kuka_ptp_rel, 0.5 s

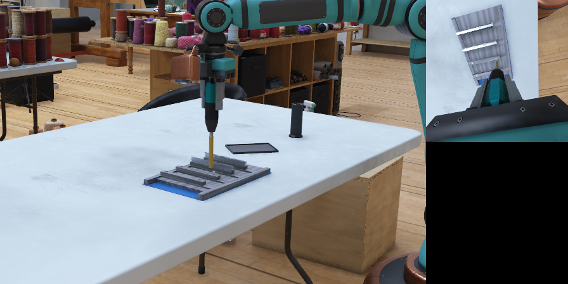R joints -44 12 84 0 84 -44, 579 494 218, -1 -1 -100, -100 4 1, 34. Base. Camera -409 1958 572, 54 -80 -25, -83 -56 2

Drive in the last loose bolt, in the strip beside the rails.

PTP_REL {A1 0.25, A2 -0.24, A3 0.48, A4 0.06, A5 -0.27, A6 -0.12}
GRIP(23.5)
